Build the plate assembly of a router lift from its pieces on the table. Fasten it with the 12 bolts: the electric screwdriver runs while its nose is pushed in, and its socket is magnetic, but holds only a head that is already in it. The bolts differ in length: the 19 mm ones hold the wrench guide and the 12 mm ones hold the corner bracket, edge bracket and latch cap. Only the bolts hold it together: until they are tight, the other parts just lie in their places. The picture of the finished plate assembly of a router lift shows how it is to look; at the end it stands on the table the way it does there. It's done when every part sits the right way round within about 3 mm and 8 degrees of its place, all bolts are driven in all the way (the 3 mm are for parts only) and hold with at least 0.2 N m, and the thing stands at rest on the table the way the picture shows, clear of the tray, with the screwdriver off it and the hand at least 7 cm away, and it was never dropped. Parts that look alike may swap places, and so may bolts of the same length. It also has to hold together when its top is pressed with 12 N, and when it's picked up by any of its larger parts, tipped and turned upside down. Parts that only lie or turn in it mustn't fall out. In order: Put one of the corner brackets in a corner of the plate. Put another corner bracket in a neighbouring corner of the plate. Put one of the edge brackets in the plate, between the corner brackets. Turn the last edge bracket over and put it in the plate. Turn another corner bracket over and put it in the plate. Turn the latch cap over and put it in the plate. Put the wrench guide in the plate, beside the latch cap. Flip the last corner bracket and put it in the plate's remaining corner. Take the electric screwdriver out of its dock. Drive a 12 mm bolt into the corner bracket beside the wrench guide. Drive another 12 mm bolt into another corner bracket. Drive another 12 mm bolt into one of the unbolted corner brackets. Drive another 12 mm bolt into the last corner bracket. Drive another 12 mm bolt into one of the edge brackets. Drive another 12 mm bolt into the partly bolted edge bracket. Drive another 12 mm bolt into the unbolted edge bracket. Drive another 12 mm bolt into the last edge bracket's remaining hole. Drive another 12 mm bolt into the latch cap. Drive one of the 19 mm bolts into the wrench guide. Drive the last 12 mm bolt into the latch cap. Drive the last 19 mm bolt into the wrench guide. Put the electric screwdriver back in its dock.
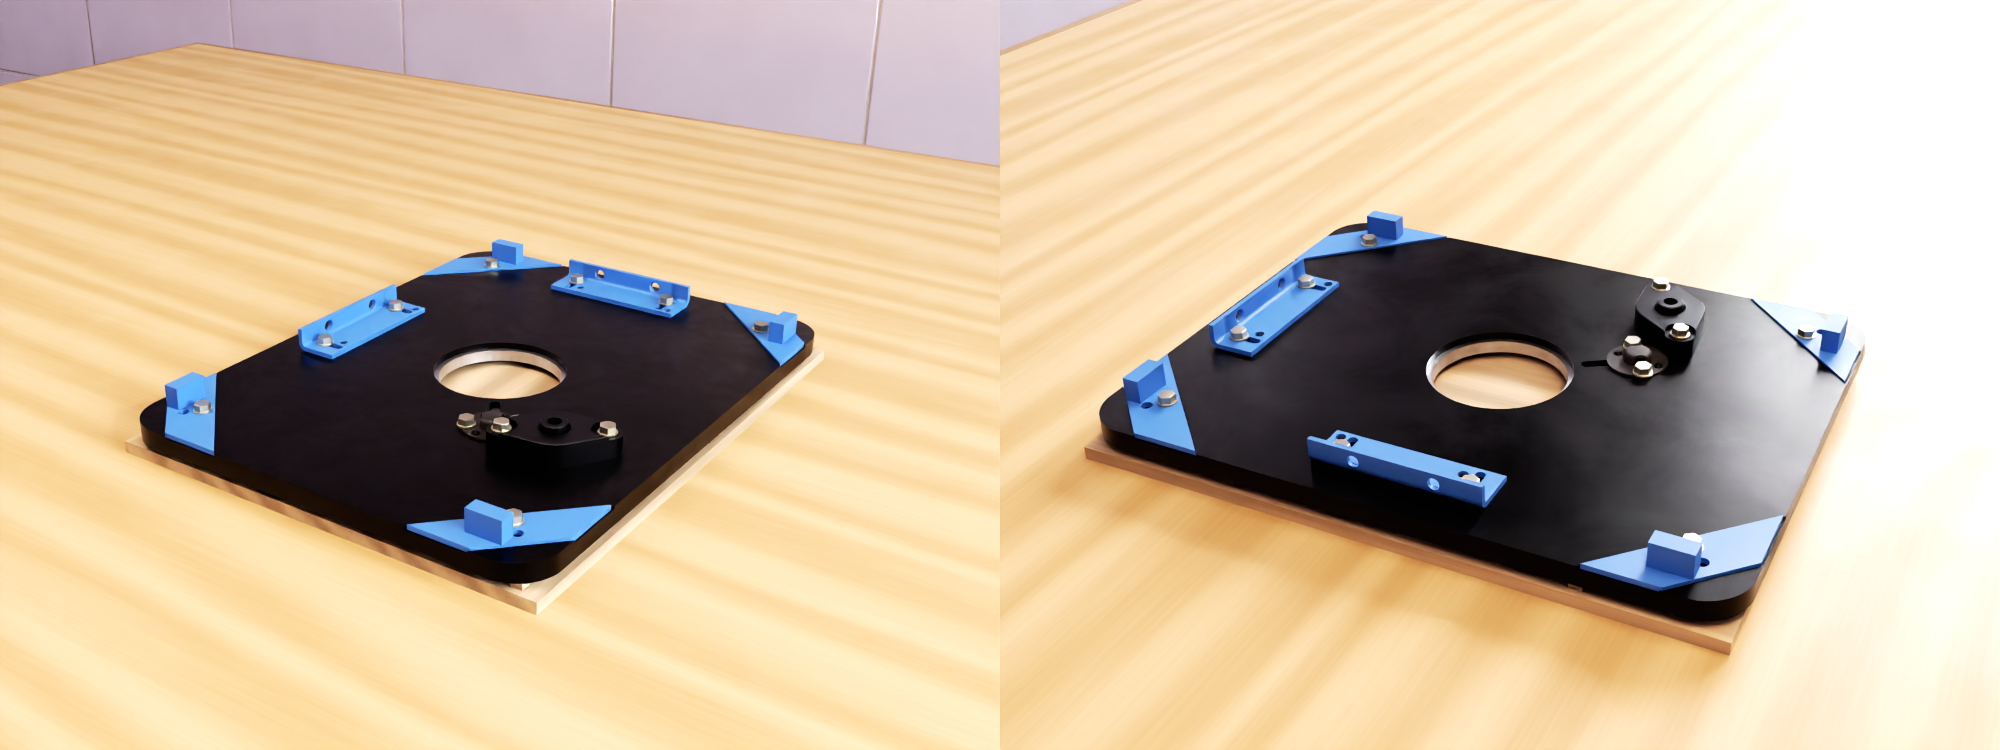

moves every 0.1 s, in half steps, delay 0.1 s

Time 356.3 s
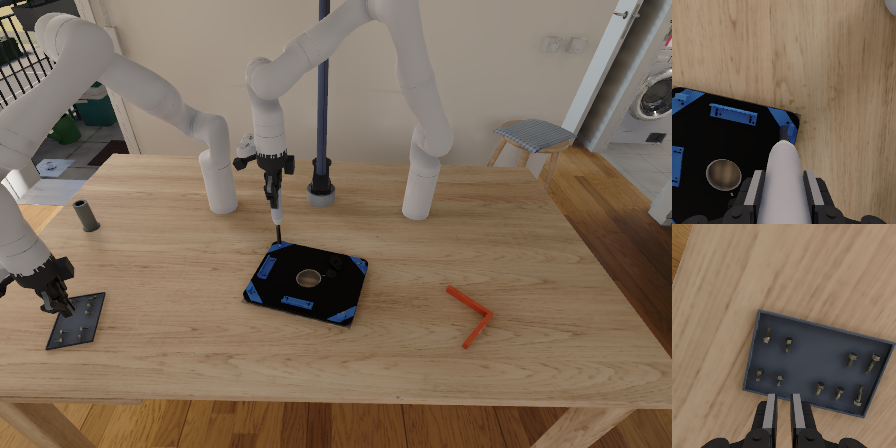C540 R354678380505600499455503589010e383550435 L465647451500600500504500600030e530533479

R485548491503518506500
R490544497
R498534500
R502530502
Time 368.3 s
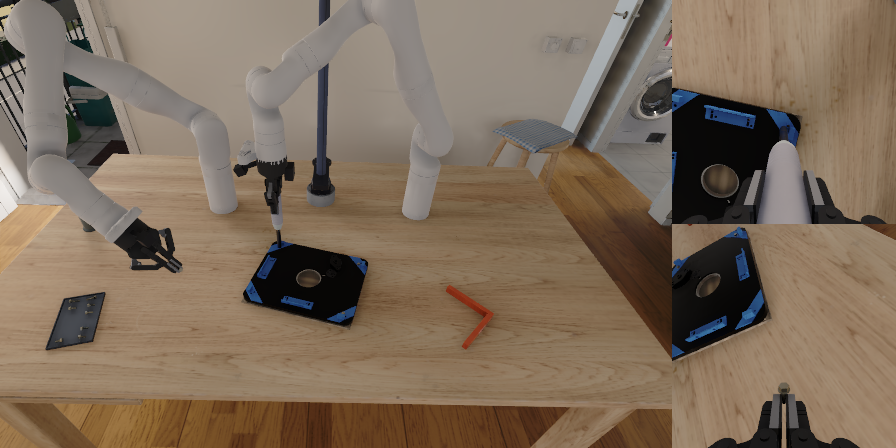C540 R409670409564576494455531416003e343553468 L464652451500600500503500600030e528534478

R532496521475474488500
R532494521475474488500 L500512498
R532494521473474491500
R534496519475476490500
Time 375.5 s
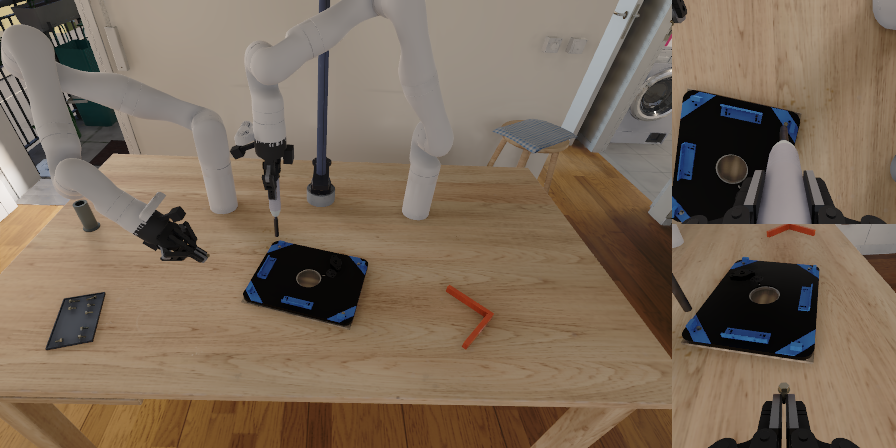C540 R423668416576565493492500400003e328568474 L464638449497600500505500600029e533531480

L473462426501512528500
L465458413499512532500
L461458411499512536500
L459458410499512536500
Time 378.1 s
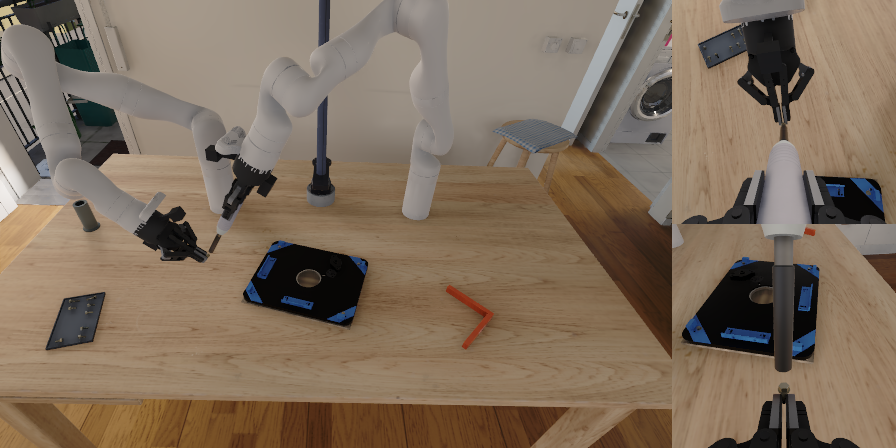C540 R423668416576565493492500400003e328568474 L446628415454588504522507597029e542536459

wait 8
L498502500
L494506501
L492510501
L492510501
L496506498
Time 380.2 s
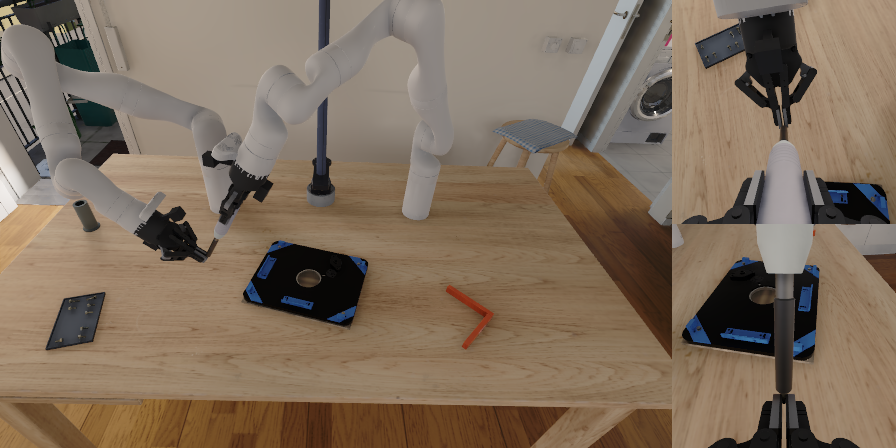C540 R423668416576564493492500400003e328568474 L444631415454588504522507597029e540537458

L498500500
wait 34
R502500500500500500514
R502500500500500500507
hold
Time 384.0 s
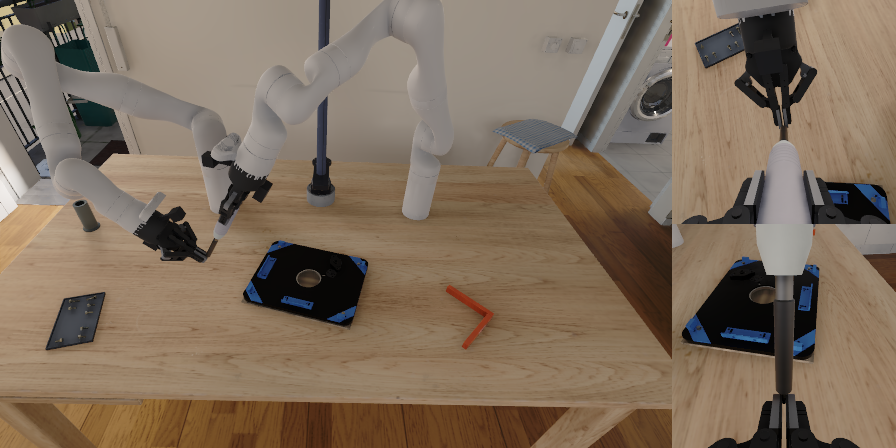C540 R423668416576565493492500400003e328568474 L444631415454589504522507597029e540537458

hold
R496498500 L502498498
R486490501 L510486497
R472478501 L518476496500500498500
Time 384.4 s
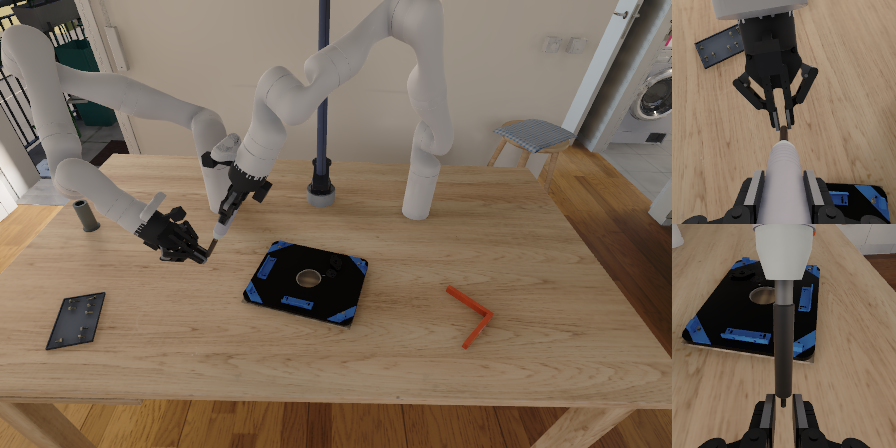C540 R423668416576565494492500400013e328567474 L443631415454588504522507597029e540537457

R449470493499498506500 L521480490499500490500
R426470481497496514500 L521498488498500478500
R416486462496494524500 L519516486497500468500
R415508448497492534500 L517520484497500466500
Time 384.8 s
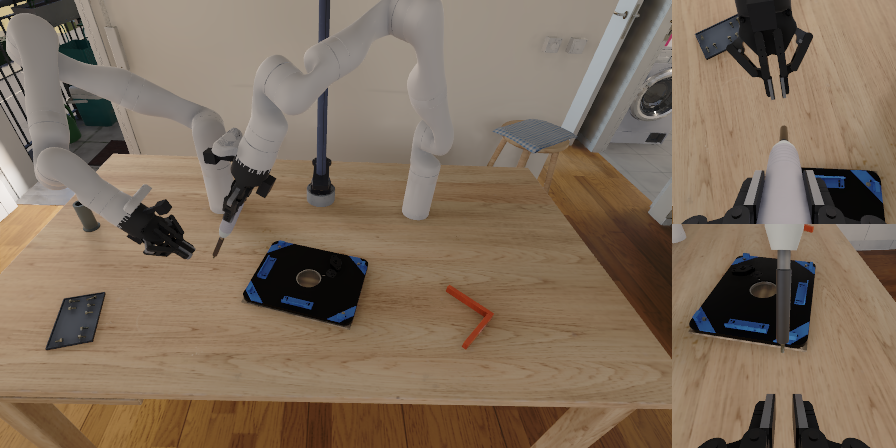C540 R413663415573568493493498400013e330562480 L447629413460592504522506597029e538537458

R418520440496492539500 L516524482497500464500
R418522438496492539500 L516528482497500464500
R416522438496492541500 L515534487497500466500
R418520438496490541500 L517542486497500470500
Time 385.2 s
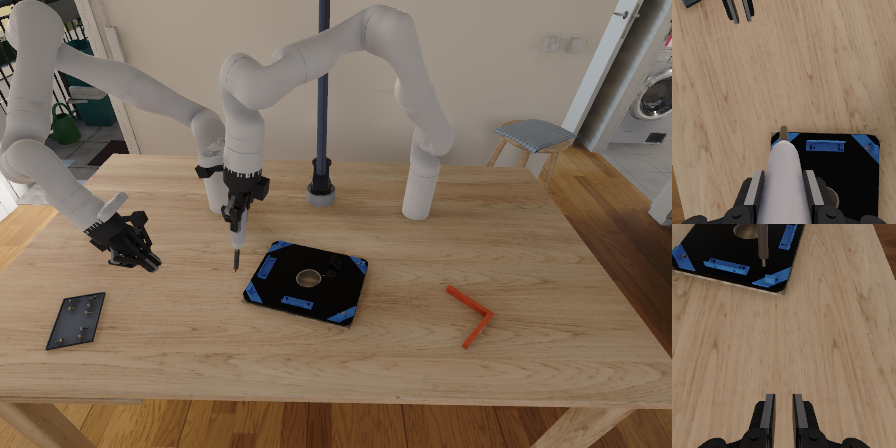C540 R395666404555584494499494400013e339555473 L451633410485599502523502597029e525546456

R418522440496490541500 L511548491498500480500
R418524440498490540496 L504546496
R418522440498490540500 L500534498498500498500
R416518442498490540500 L502522498
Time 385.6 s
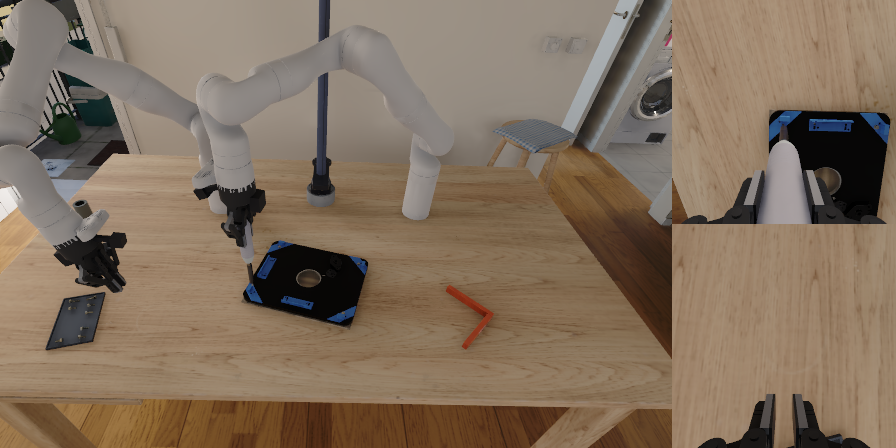C540 R378670391530595495508493401013e347552462 L453643408499600500523500597029e516554454

R414518444500490542500 L502512498
R414520442500490542500 L502506498
R416524440500490540500 L502504500
R418528440500490538500 L502502502
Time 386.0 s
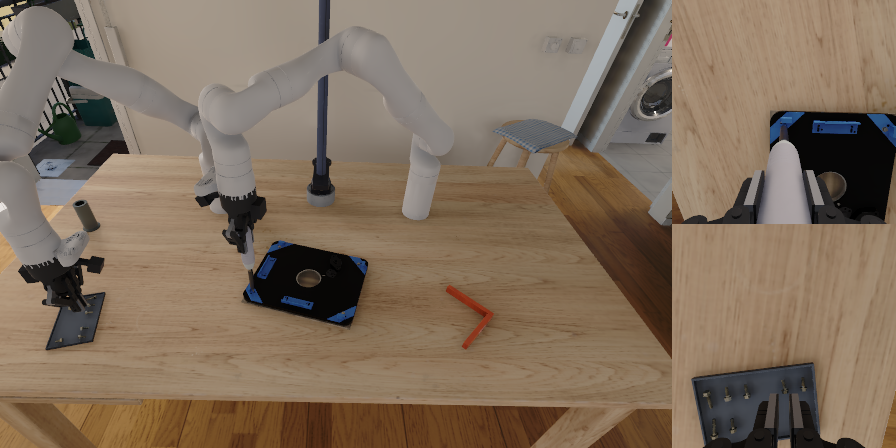C540 R358675378500600496517497402008e357554447 L453647408499600500523500597029e516554454

R439542454499492530500
R465558473500494518500
R485556491499498510500
R494542499
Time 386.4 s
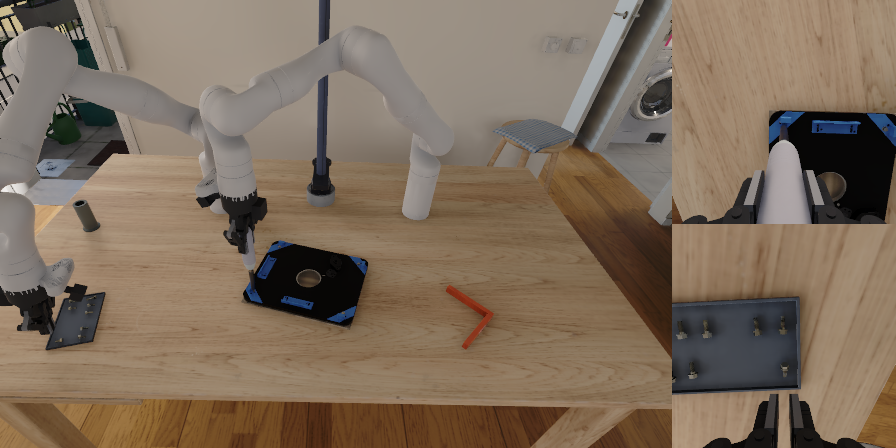C540 R347683370484599496522500402008e360559439 L453647408499600500523500597029e516554454

R498526500
R498520504
R500512500
R500512500
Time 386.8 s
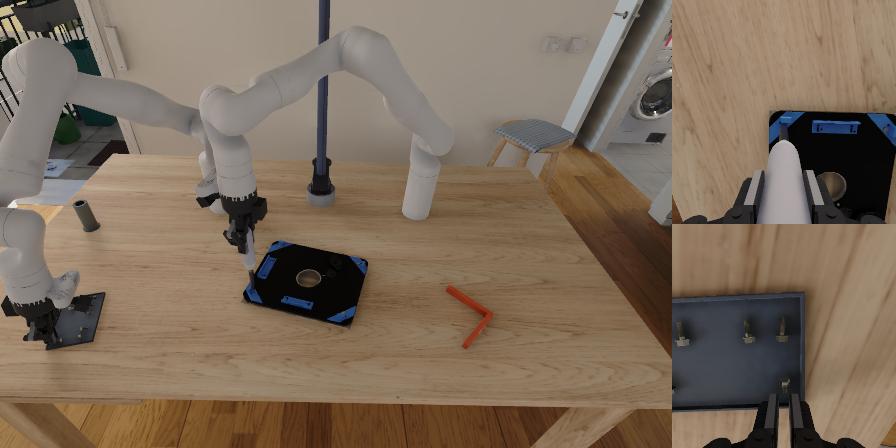C540 R346689370482598496522500402008e360562436 L453647408499600500523500597029e516554454

R502510502
R504504504
R504500502
R504500502
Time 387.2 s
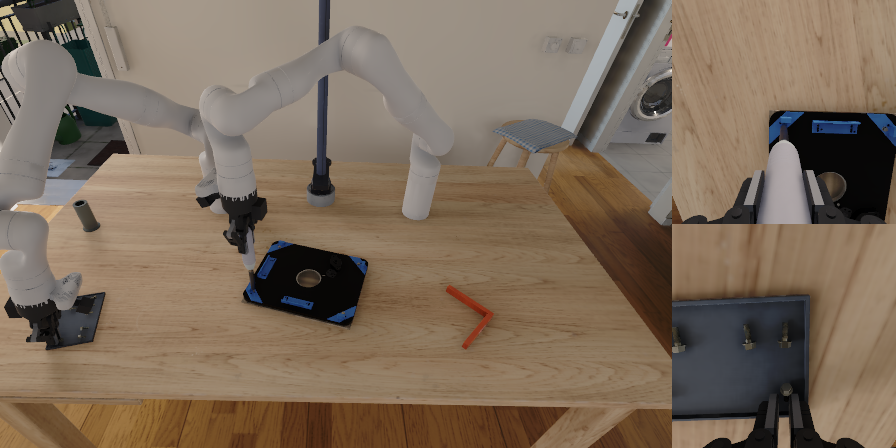C540 R346691371481598496522500402008e360562436 L453647408499600500523500597029e516554454

hold
R500500500
R498500498
hold
hold
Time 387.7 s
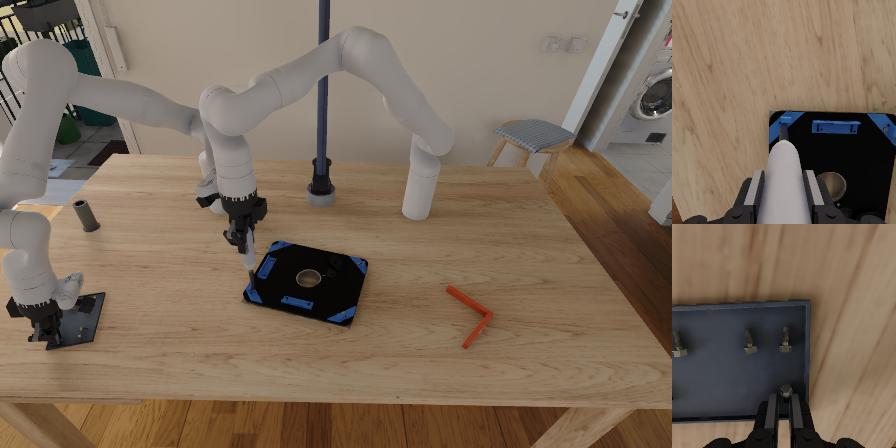C540 R347691371481598496522500403008e361562436 L453647408499600500523500597029e516554454

hold
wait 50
R500500500500500500492
L500500500
hold
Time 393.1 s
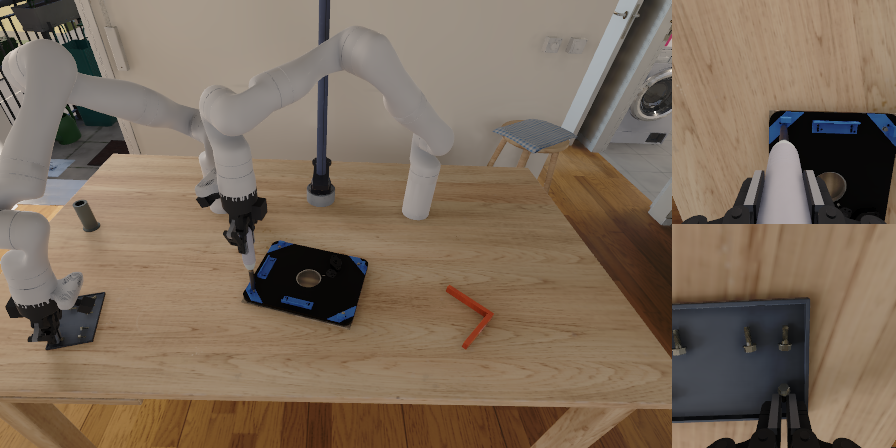C540 R347691371481598496522500403003e361562436 L453647408499600500523500597029e516554454

L502502500
L502502502
L500502500
L500500500
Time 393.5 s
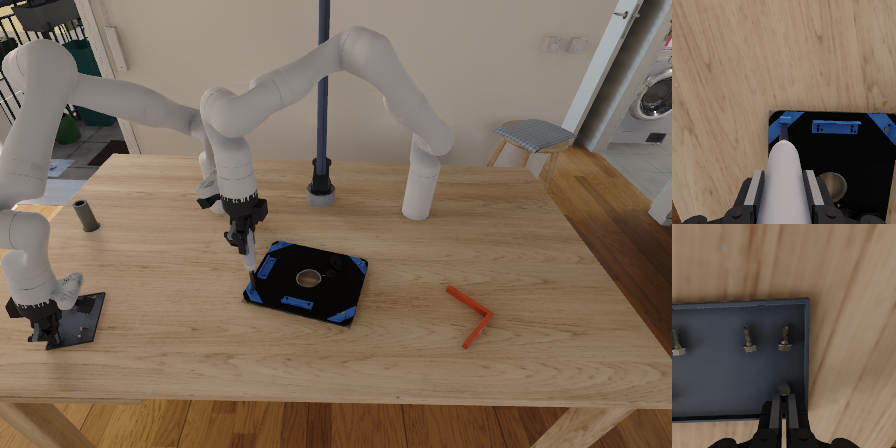C540 R347691371481598496522500403003e361562436 L453648408499600500523501597029e516554454

L500502500
L500504500
L500502500
L500500502
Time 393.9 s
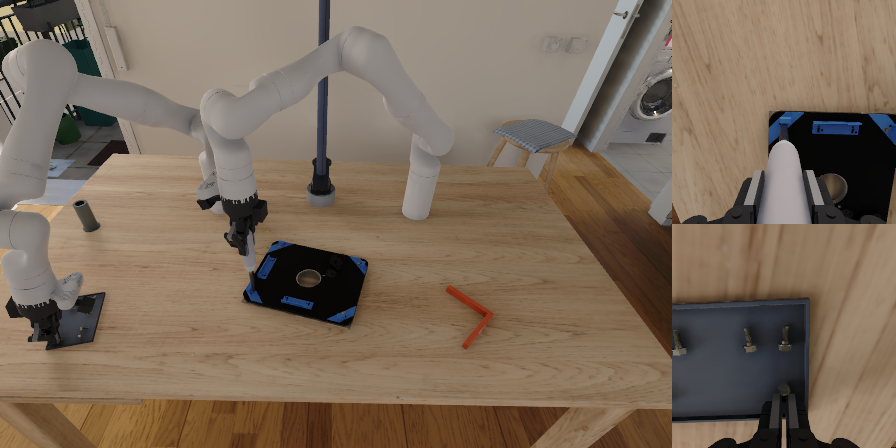C540 R347691371481598496522500403003e361562436 L453649408499600500523500597029e516554454

L500500502
hold
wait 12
R500496500
R500480500 L500502498
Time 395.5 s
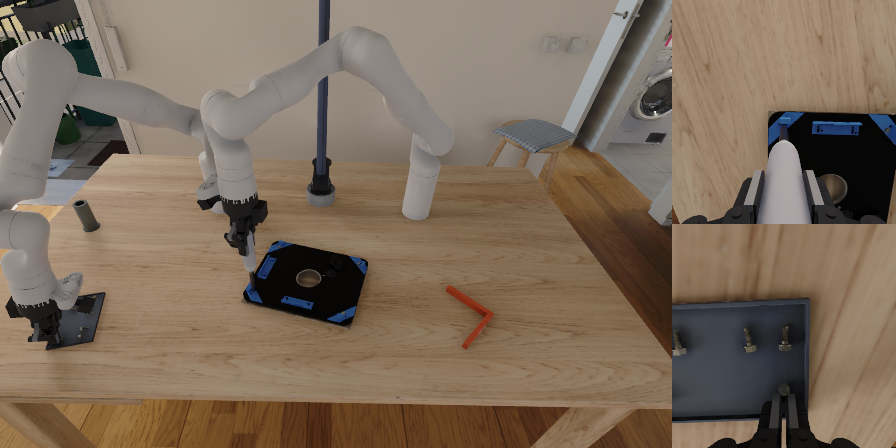C540 R347691371481598496522500403003e361562436 L453649408499600500523500597029e516554454

R506460501500500498500 L500504498
R521438510499502490500 L500506498
R543436524500504482500 L500506500
R566454538501508474500e475472553 L500508500
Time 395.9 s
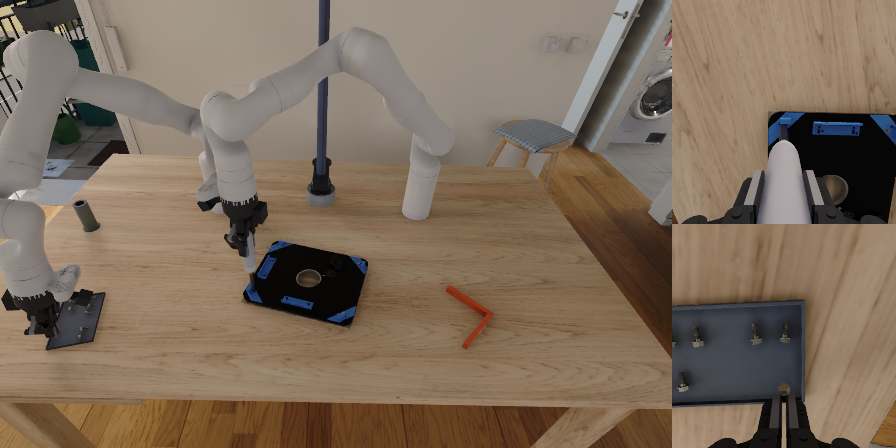C540 R350682372485599495521498402003e360556443 L453650408500600500523500597029e516554454

R585480550501510466500 L500510500
R588492556500510462500 L500510502
R586490554500510460500 L498510502
R586486556502510460500
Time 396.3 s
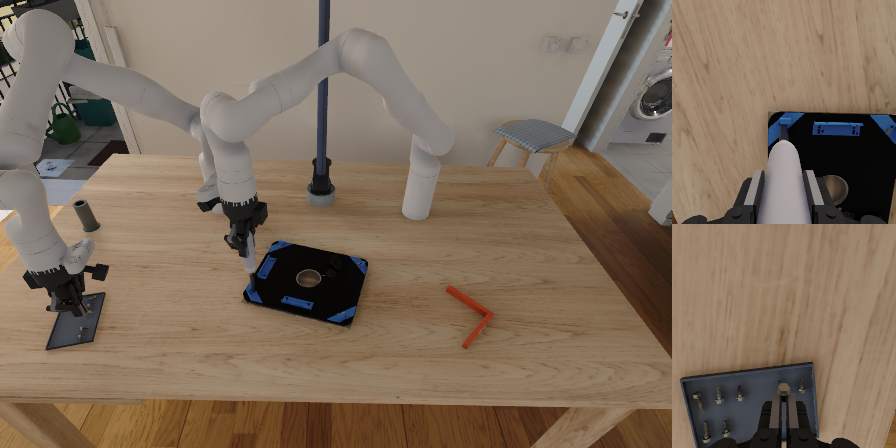C540 R364677381505600495515495401003e355553451 L453650408500600500523500597029e516554454

R588486558502510460500 L498510500
R590488556502508460500 L500512500500500500500
R592492553502508460500 L500512500
R592490553504508459500 L500512500
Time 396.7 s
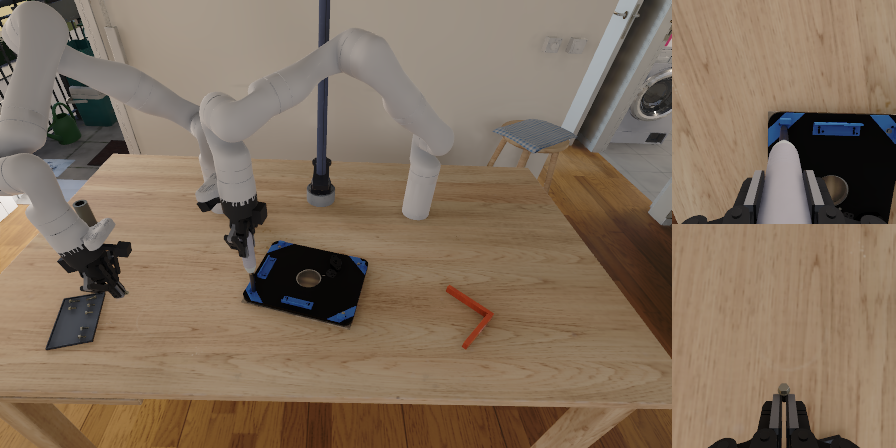C540 R382674392531595495507493400003e347553461 L453650408500600500523500597029e515555454

R592486553504510459500 L498512500
R590486558504510459500
R588488558504508461500 L498512500
R586486554504508461500 L500512500
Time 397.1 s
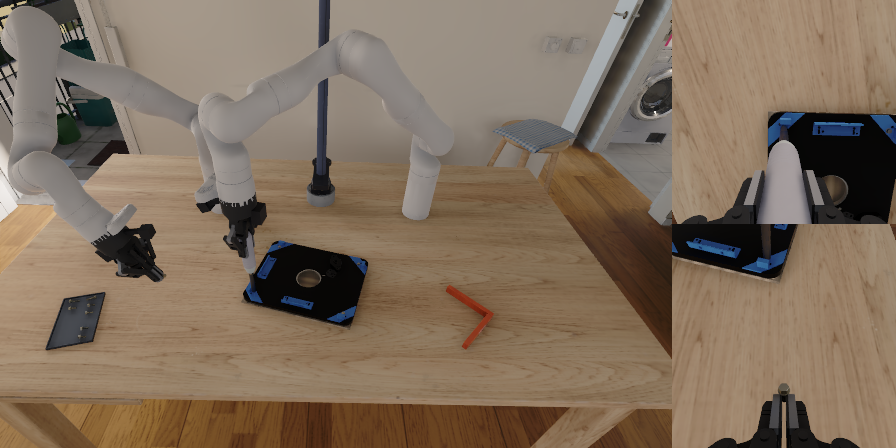C540 R401671404555583494498495400003e337558469 L453650408500600500523500597029e515555454

R581486548505506463500
R566488540505506469500 L500512500
R551492531504504478500 L500512500
R532496519503504486500
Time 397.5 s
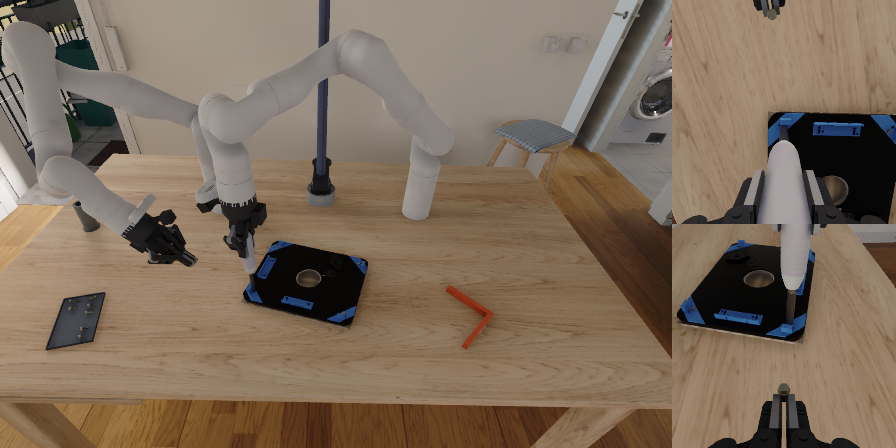C540 R418668414573568494493499400003e328567474 L453651408500600500523500597029e515555453

R519498510501502492500 L500512500
R508500503 L500512500
R504500502500500496500 L500514502
hold
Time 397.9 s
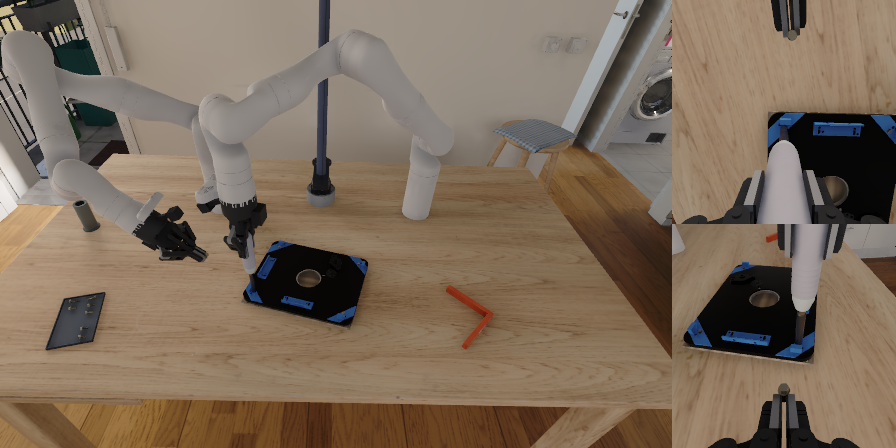C540 R422668416578563493491501400003e325571476 L453651408500600500523500597029e515555453

hold
hold
L500514500
hold
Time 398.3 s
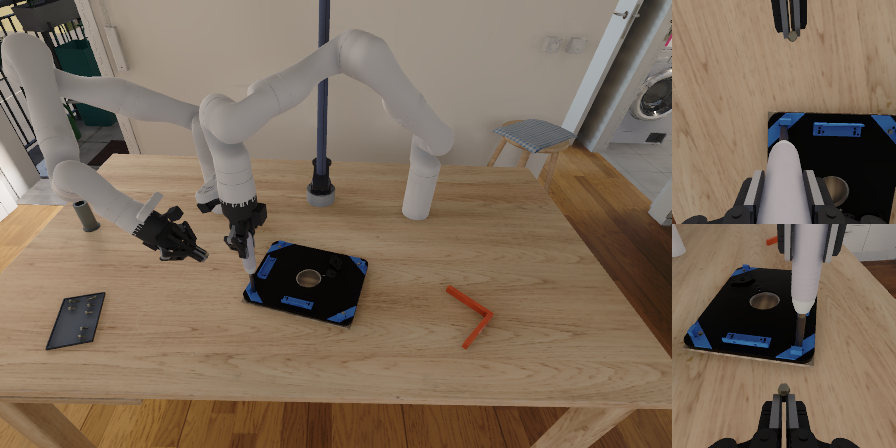C540 R423668416579562493491501400003e324572476 L453651408500600500523500597029e515555454

L500514500
hold
L502514500
hold
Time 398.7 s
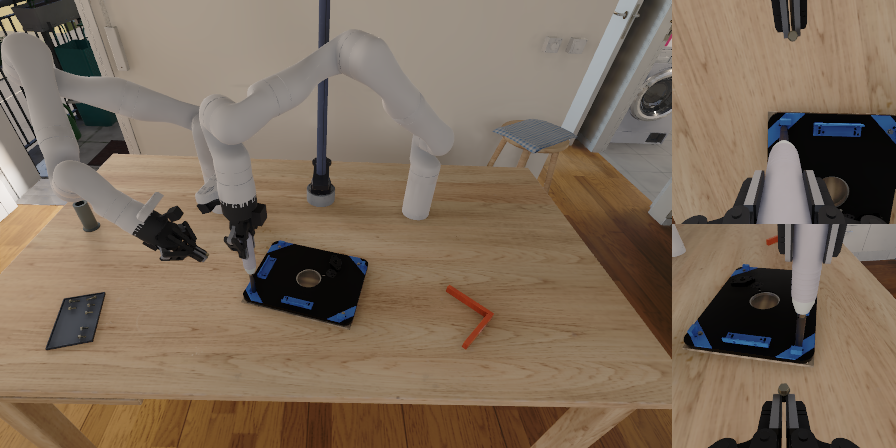C540 R423668416578562493491501400003e324572476 L453651408500600500523500597029e515555454

L502514500
hold
L500516500
hold
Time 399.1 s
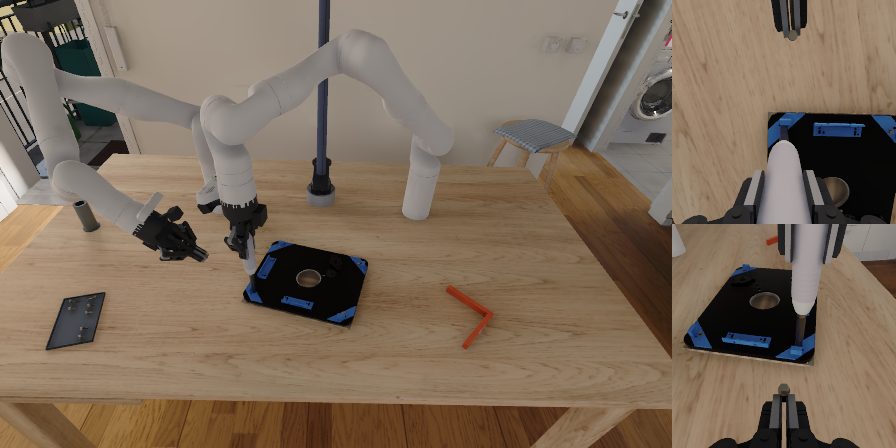C540 R423668416578562493491501400003e324572476 L453651408500600500523500597029e515555453

hold
hold
hold
hold
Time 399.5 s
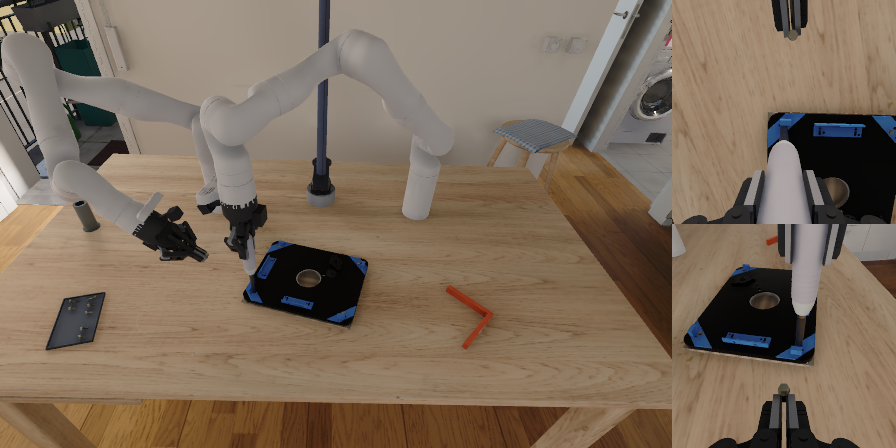C540 R423668416578562493491501400003e324572476 L453652408500600500523500597029e515555453

L500510500
L500500502
L500490502
L500478502
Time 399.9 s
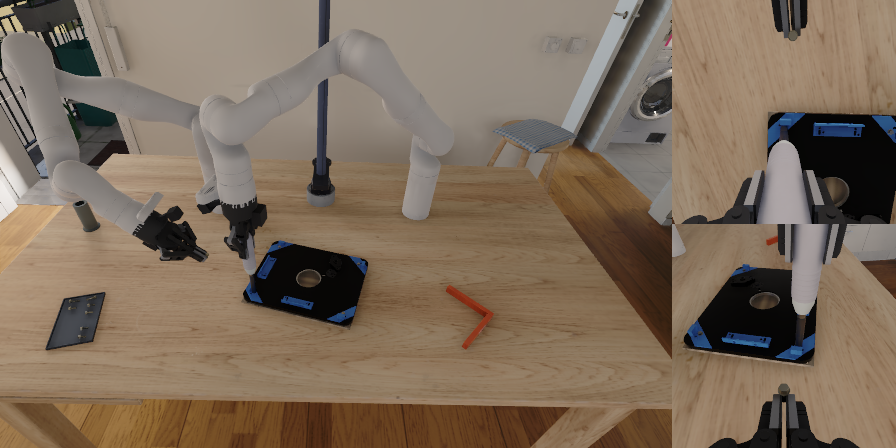C540 R423668416578562493491501400003e324572476 L453651408500600500523500597029e515555454

L498462500
L498444498
L500450498
L500466500
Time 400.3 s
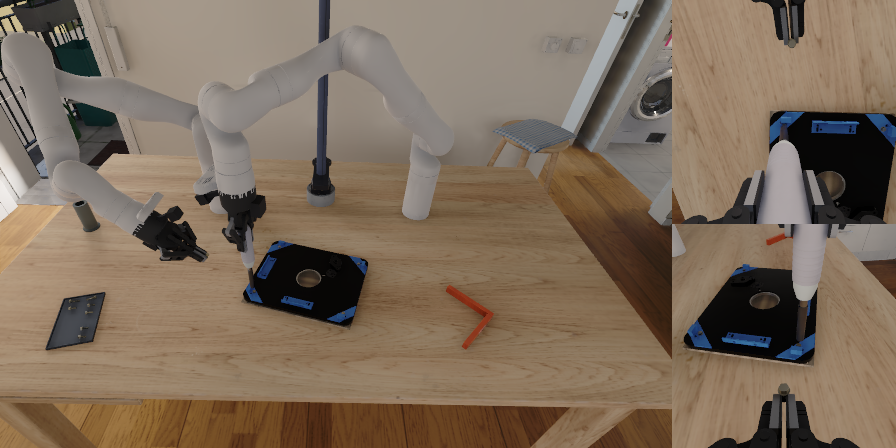C540 R423668416578562493491501400003e324572476 L453644408500600499523501597029e516554454

L498476500
hold
hold
hold
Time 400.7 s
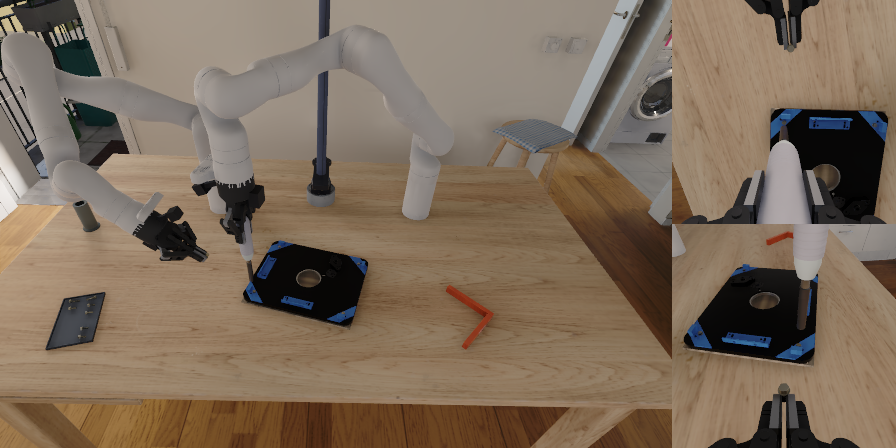C540 R423668416578562493491501400003e324572476 L453639408500600500523500597029e516553455

L500498500
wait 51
L494492503500502502500
L488482505501506506500e503492508
L475462510499512512500
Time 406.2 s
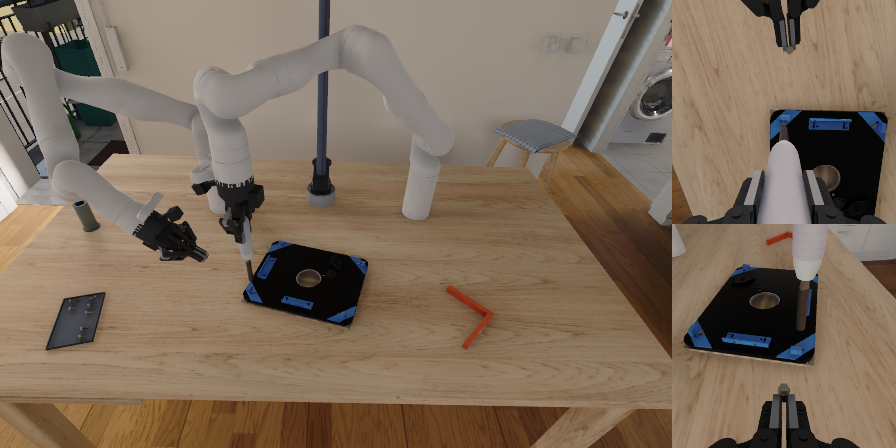C540 R423668416578562493491501400003e324572476 L452639409499600500524500597029e516553455

L461446516498518518500
L450434523498522522500
L450428523500522522500
L456440522500520522500
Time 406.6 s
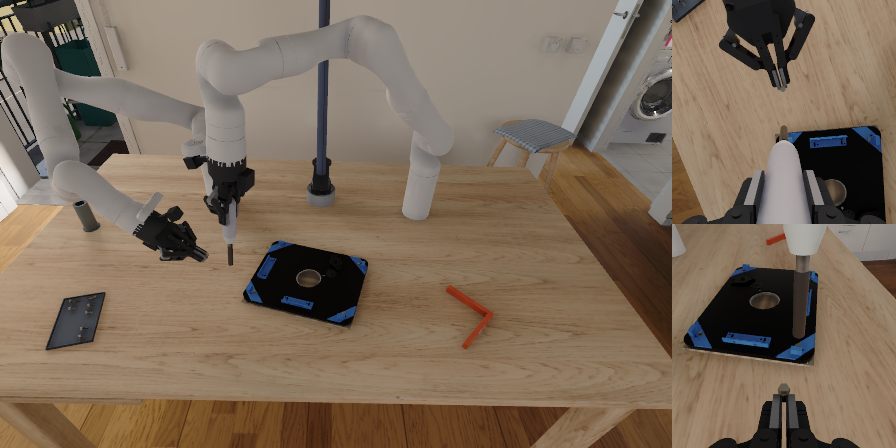C540 R423668416578562493491501400003e324572476 L444627412486599500537505593029e519549457

L462460520500518518500
L473488515499512512500
L483508508501506506500
L492512503
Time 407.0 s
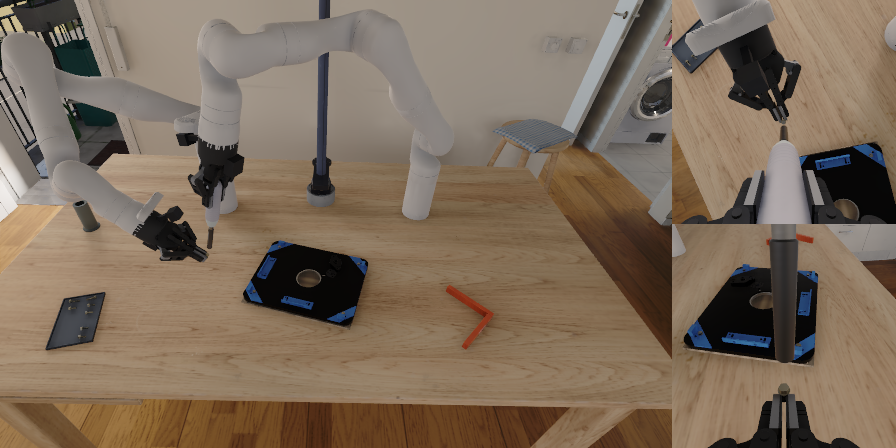C540 R423668416578562493491501400003e324572476 L436621416475597502546510588029e522547458

L496512500
L496508500
L498504500
L500500500
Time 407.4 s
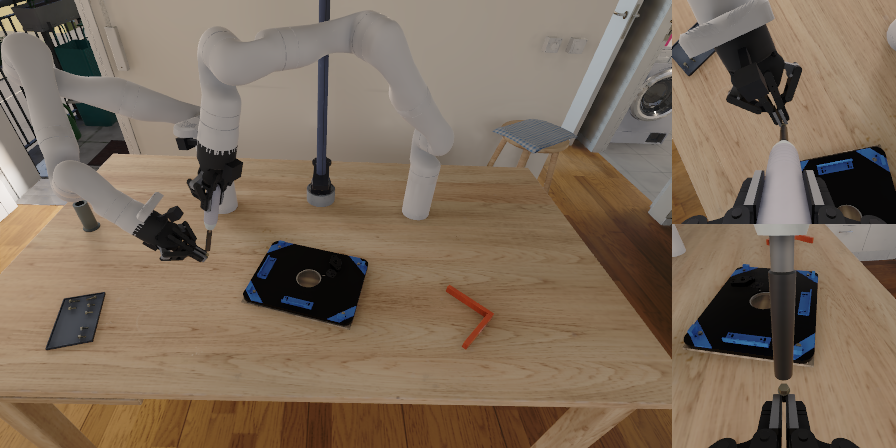C540 R423668416578562493491501400003e324572476 L436624416475597502546510588029e522548457

hold
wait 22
L500502500
L500506500
L498510500
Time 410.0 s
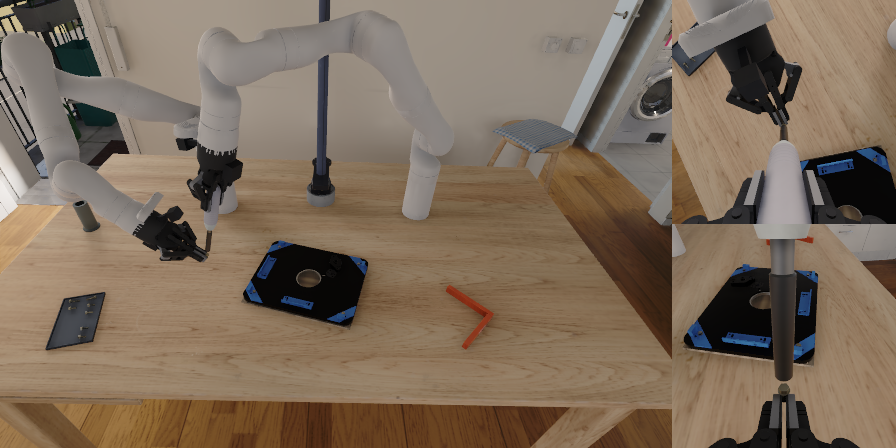C540 R423668416578562493491501400003e324572476 L436624416475597502546510588029e522547457

L498508500
L498508500
L498506500
hold
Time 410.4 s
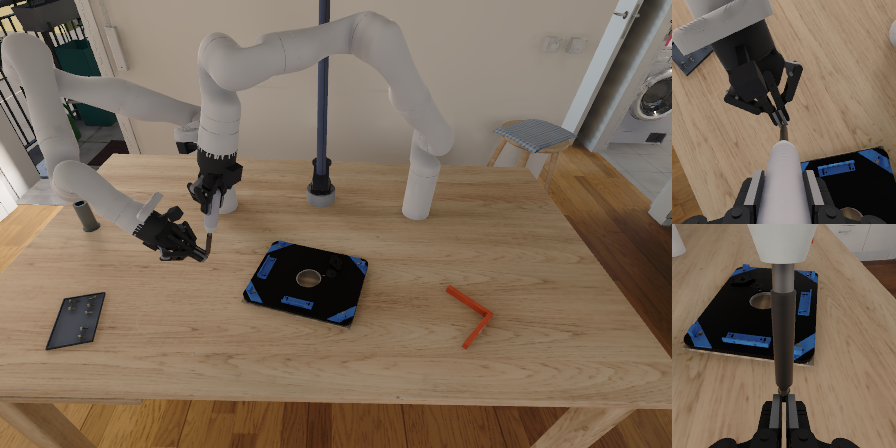C540 R423668416578562493491501400003e324572476 L435626416475597502546510588029e521548457

L500502502
L500502502
L500502500
L500502500
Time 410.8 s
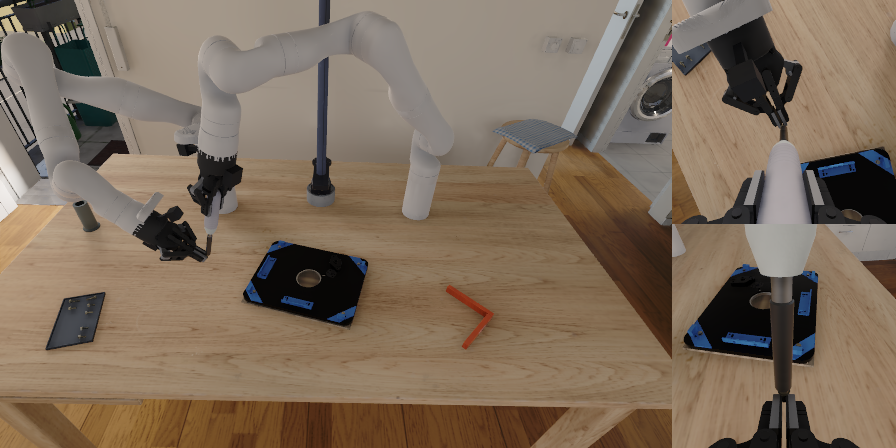C540 R423668416578562493491501400003e324572476 L435627416475597502546510588029e521548457

L498504502
L498506502
L498506500
hold
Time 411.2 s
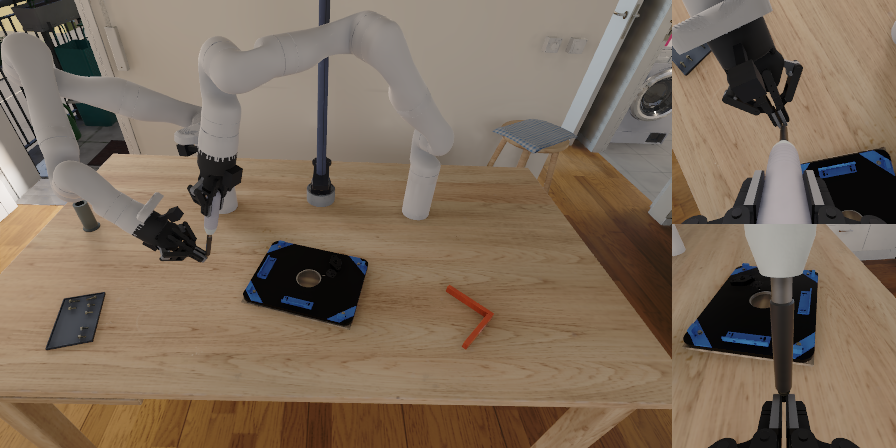C540 R422668416578562493491501400003e324572476 L435627416475597502546510588029e521548457

hold
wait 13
L500502500
L500498500
L500496500
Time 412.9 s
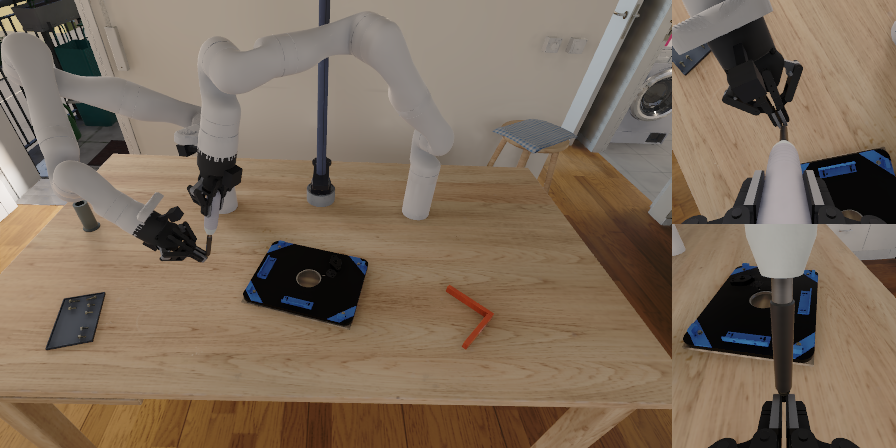C540 R423668416578562493491501400003e324572476 L435627416475597502546510588029e521548457

L500496500
hold
L500494498
R498502500
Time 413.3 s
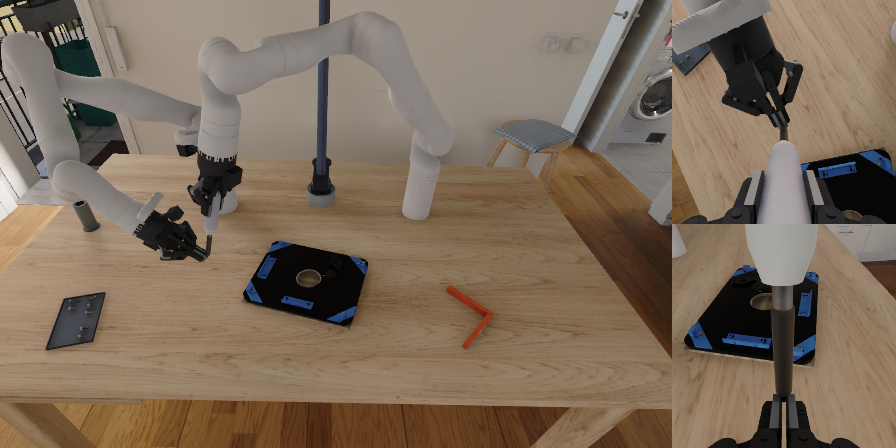C540 R423668416579561493491501400003e324572476 L435627416475597502546510588029e521548457

L500496500
hold
L500496500
L498496500
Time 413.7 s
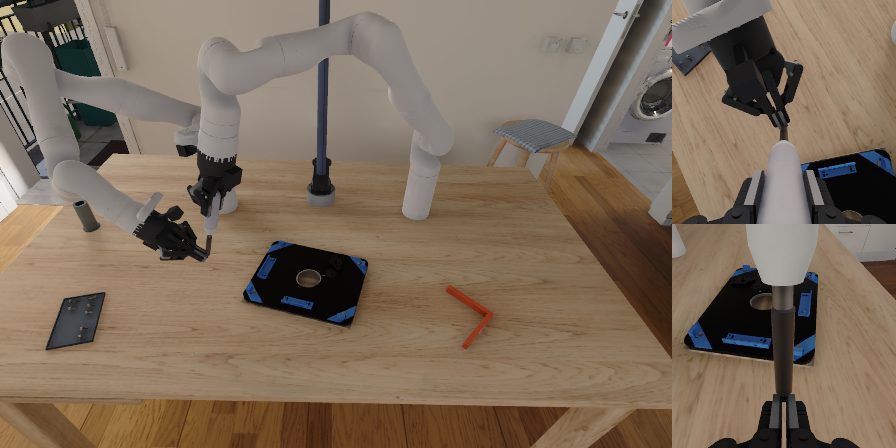C540 R423668417579561493491501400003e324572476 L435627416475597502546510588029e521548457

hold
L500498498
L500498498500500502500
hold
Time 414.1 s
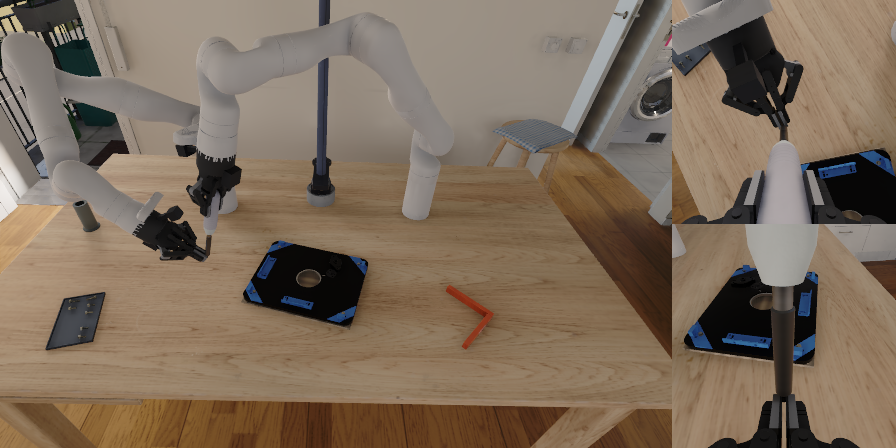C540 R423668416579561493491501400003e324572476 L435627416475597502546510588029e521548457

L500498500
L500500500
hold
L500500500
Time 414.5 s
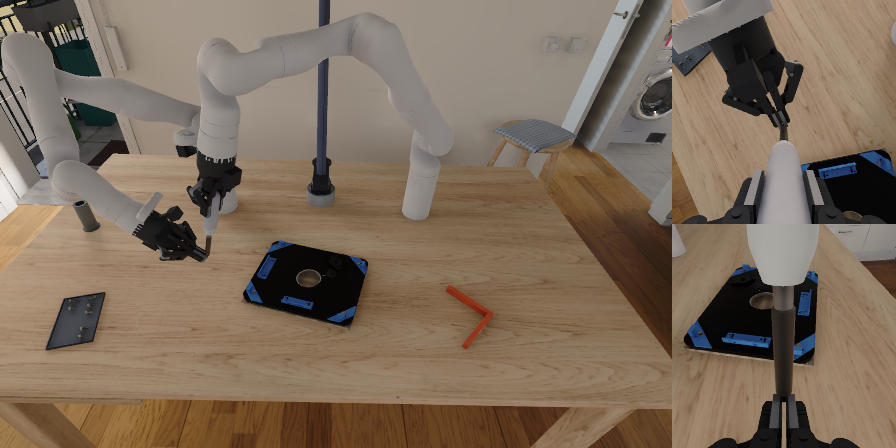C540 R423668416578562493491501400003e324572476 L435628416475597502546510588029e521548457

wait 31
R500500500500500500514
R500500500500500500507
hold
hold
